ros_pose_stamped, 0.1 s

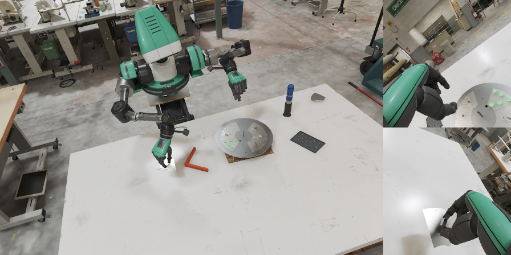R 689 -134 122, 0 1 -100, 65 -76 -1, 5, tips 15 32 124, 16 60 125, 7 45 63, -10 43 56, -22 42 51. L 526 297 269, 42 0 -91, -91 0 -42, 18, tips 15 -24 125, 15 -70 126, 6 -43 74, -10 -40 66, -21 -39 59. Base. Camera 1557 -125 1064, -75 12 -66, 26 96 -13
right_pose: {position: {x: 0.6892, y: -0.1341, z: 0.1222}, orientation: {x: -0.938, y: -0.346, z: -0.003, w: 0.005}}
right_gripper: {position: 0.0052}
right_thumb: {thumb_x: 0.0151, thumb_y: 0.0323, thumb_z: 0.1242}
right_index: {index_x: 0.0156, index_y: 0.0600, index_z: 0.1250}
right_middle: {middle_x: 0.0066, middle_y: 0.0450, middle_z: 0.0627}
right_ring: {ring_x: -0.0098, ring_y: 0.0426, ring_z: 0.0560}
right_little: {little_x: -0.0215, little_y: 0.0422, little_z: 0.0508}
left_pose: {position: {x: 0.5260, y: 0.2972, z: 0.2691}, orientation: {x: -0.690, y: 0.691, z: -0.152, w: 0.152}}
left_gripper: {position: 0.0181}
left_thumb: {thumb_x: 0.0150, thumb_y: -0.0236, thumb_z: 0.1247}
left_index: {index_x: 0.0150, index_y: -0.0700, index_z: 0.1258}
left_middle: {middle_x: 0.0063, middle_y: -0.0433, middle_z: 0.0742}
left_ring: {ring_x: -0.0100, ring_y: -0.0400, ring_z: 0.0659}
left_little: {little_x: -0.0213, little_y: -0.0388, little_z: 0.0592}
base: {forward: 0.0000, left: 0.0000, turn_left: 0.000}

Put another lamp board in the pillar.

right_pose: {position: {x: 0.6895, y: -0.1315, z: 0.1230}, orientation: {x: -0.938, y: -0.346, z: -0.003, w: 0.004}}
right_gripper: {position: 0.0000}
right_thumb: {thumb_x: 0.0161, thumb_y: 0.0442, thumb_z: 0.1205}
right_index: {index_x: 0.0176, index_y: 0.0498, index_z: 0.1221}
right_middle: {middle_x: 0.0066, middle_y: 0.0450, middle_z: 0.0626}
right_ring: {ring_x: -0.0099, ring_y: 0.0419, ring_z: 0.0565}
right_little: {little_x: -0.0210, little_y: 0.0414, little_z: 0.0506}
left_pose: {position: {x: 0.5260, y: 0.2996, z: 0.2683}, orientation: {x: -0.690, y: 0.691, z: -0.153, w: 0.151}}
left_gripper: {position: 0.0184}
left_thumb: {thumb_x: 0.0148, thumb_y: -0.0237, thumb_z: 0.1247}
left_index: {index_x: 0.0150, index_y: -0.0698, index_z: 0.1258}
left_middle: {middle_x: 0.0063, middle_y: -0.0434, middle_z: 0.0743}
left_ring: {ring_x: -0.0100, ring_y: -0.0399, ring_z: 0.0658}
left_little: {little_x: -0.0213, little_y: -0.0390, little_z: 0.0590}
base: {forward: -0.0011, left: 0.0267, turn_left: 0.000}
